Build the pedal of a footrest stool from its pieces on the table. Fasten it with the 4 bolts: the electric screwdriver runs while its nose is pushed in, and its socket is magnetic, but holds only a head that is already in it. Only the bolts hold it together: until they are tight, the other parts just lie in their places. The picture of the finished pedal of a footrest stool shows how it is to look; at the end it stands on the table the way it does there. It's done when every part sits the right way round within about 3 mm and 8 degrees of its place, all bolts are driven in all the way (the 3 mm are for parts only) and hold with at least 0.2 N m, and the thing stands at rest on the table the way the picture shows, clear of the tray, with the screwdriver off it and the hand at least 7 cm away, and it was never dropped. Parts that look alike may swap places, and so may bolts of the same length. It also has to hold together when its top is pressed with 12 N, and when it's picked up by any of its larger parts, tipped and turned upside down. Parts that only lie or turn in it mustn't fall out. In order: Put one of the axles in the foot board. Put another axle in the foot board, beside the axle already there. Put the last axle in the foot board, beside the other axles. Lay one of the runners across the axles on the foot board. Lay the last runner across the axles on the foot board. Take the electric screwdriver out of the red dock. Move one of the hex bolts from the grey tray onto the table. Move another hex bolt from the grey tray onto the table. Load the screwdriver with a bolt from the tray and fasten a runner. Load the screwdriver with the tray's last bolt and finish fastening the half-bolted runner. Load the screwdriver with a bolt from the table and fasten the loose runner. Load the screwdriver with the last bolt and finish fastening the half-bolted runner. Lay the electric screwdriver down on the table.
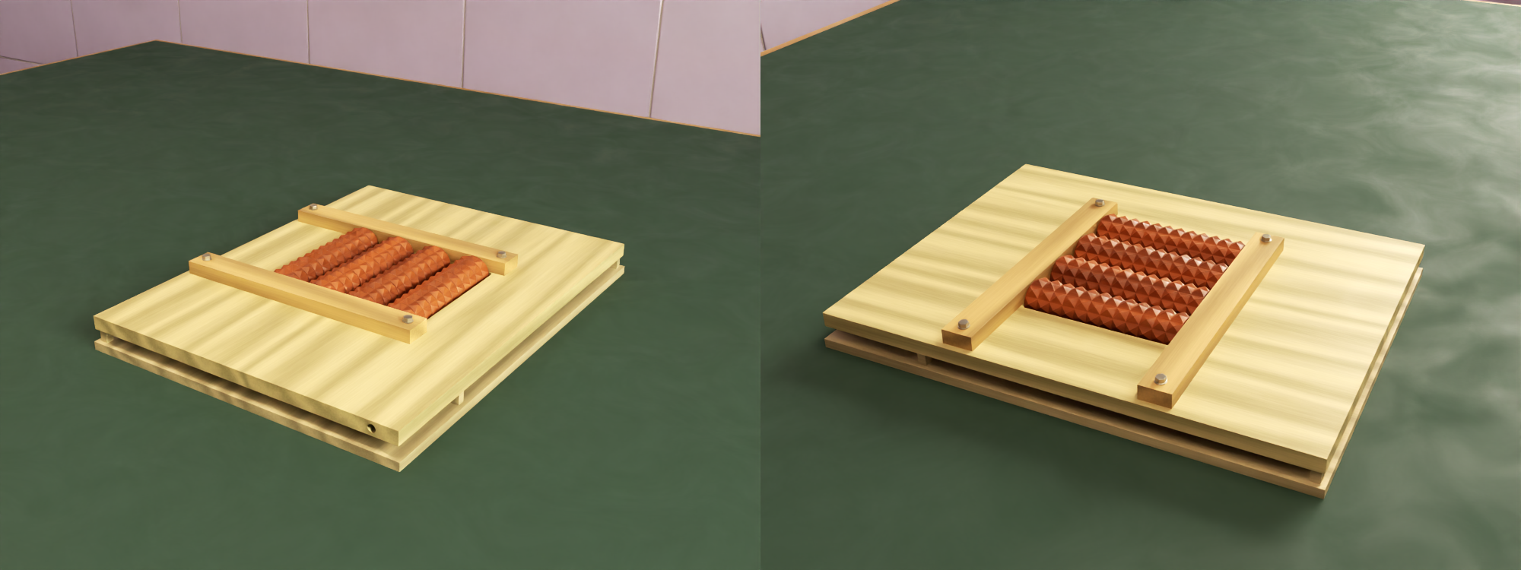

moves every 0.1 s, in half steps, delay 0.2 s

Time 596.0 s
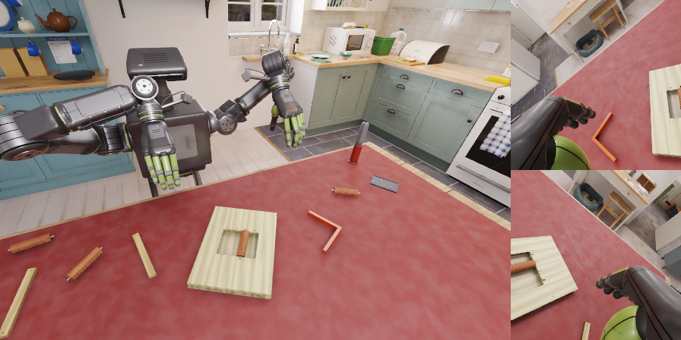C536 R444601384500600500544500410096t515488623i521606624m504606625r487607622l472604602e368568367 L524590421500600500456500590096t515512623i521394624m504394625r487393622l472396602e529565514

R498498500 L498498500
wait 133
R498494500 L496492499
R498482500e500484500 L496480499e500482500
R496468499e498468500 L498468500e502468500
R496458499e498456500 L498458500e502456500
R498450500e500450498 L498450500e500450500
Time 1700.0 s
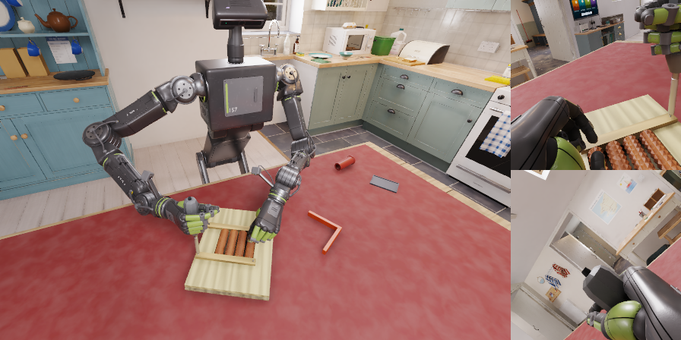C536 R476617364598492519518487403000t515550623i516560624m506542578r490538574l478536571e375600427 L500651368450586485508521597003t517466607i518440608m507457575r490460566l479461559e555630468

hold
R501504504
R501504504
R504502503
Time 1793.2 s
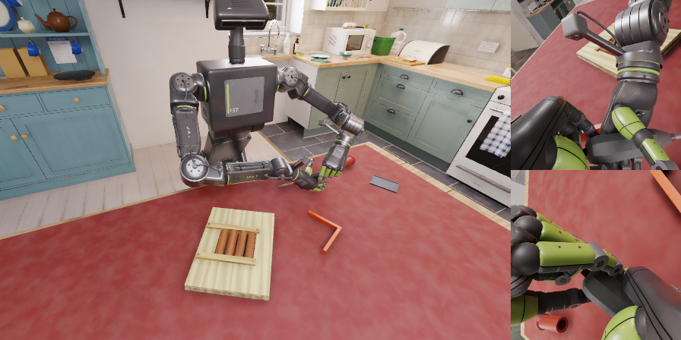C536 R570646448560510579552571452096t516489623i521602625m504604626r487605622l471602603e453617406 L568640433481598509544500590015t514474624i515432625m507455563r490457556l478458551e603611521

hold
hold
R495496497e499490494
R490496490
R484496480
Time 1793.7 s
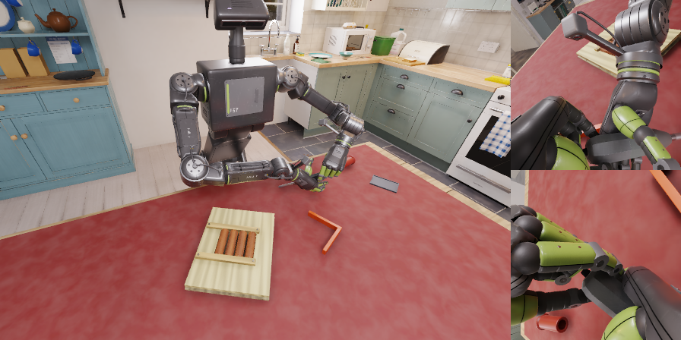C536 R570646448560510579552571452096t516488623i521602625m504606626r487607621l472604602e453617406 L568640433481598509544500590015t514474624i515432625m507455563r490457556l478458551e603611521

R476494475
R468490465
R462486456
R457480449
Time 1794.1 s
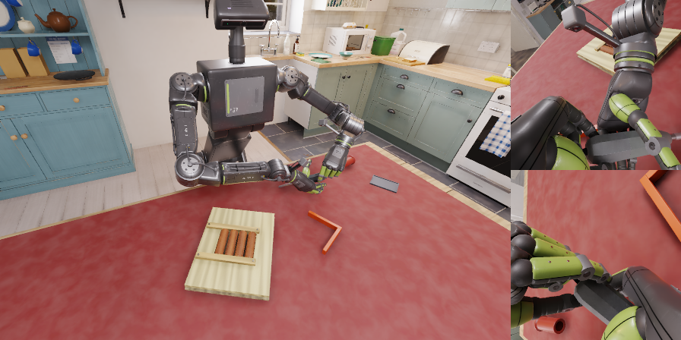C536 R566645443560511579552571451096t516488623i521602625m504606626r487607621l472604602e450614404 L568640433481598509544500590015t514474624i515432625m507455563r490457556l478458551e603611521

R454474446
R452466454
R452454464e453468482
R456438477
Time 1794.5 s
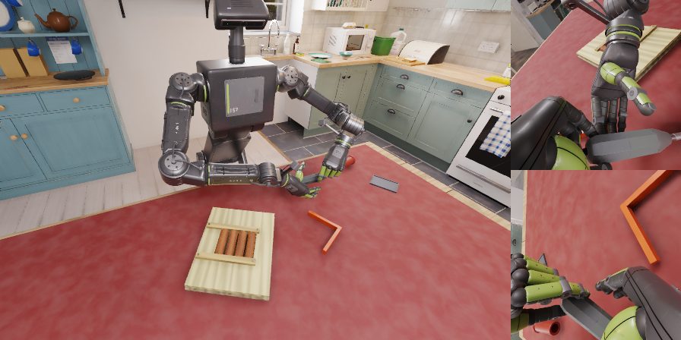C536 R557640432560511579551571451096t516488623i521602625m504606626r487607621l472604602e441610399 L568640433481598509544500590015t514474624i515432625m507455563r490457556l478458551e603611521

R458424488
R462420495
R468426498 Lt503479494
R474444499
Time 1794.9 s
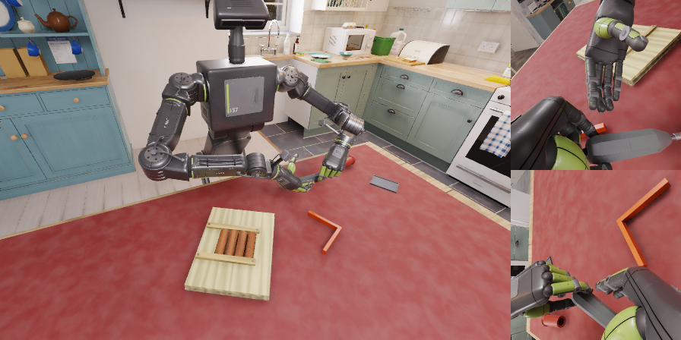C536 R548626427560511579551571451096t516488623i521602625m504606626r487607621l472604602e430602396 L568640433481598509544500590015t514474624i515432625m507455563r490457556l478458551e603611521

R482464500e485478495
R489482502
hold
R498498502
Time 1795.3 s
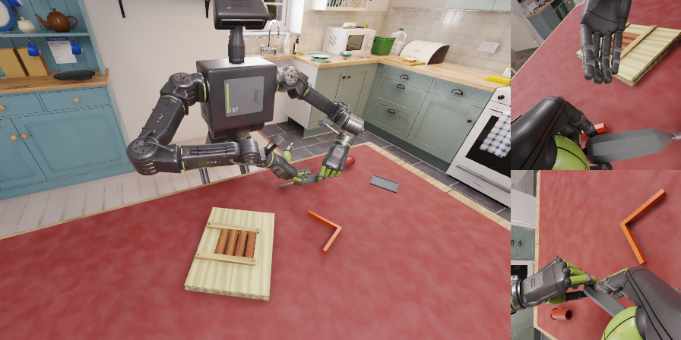C536 R543616426560511579551571451096t516488623i521602625m504606626r487607621l472604602e425595394 L568640433481598509544500590015t514474624i515432625m507455563r490457556l478458551e603611521

hold
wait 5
L502500500500500502500
L506510499501500504500
L513520496503500505500
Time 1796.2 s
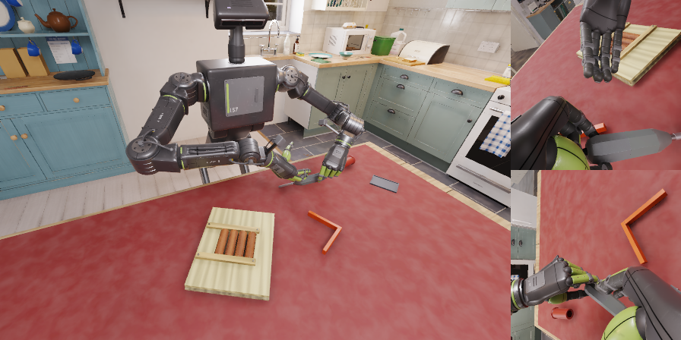C536 R543616427560511579552571451096t516488623i521602625m504606626r487607621l472604602e425595394 L568640433481598509544500590015t514474624i515432625m507455563r490457556l478458551e603611521

L516528493503500507500
L518532493502500509500t503479494
L515534495504500509500
L513536494505500507500
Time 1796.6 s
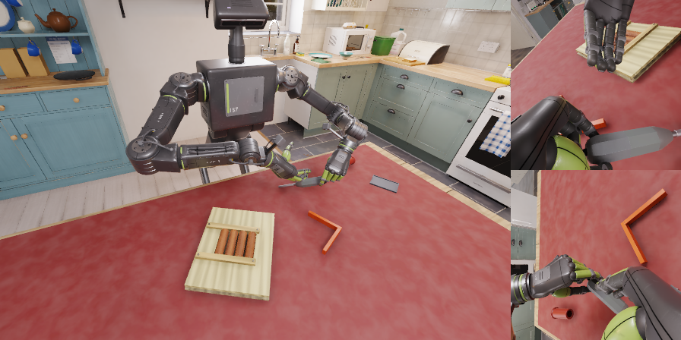C536 R543616427560511579552571451096t516488623i521602625m504606626r487607621l472604602e425595394 L571644432477597511544500590015t515474624i515432625m507455563r490457556l478458551e602612521

L512534492505500507500
L509530494503500507500
L507528495503500507500
L505526497503500507500
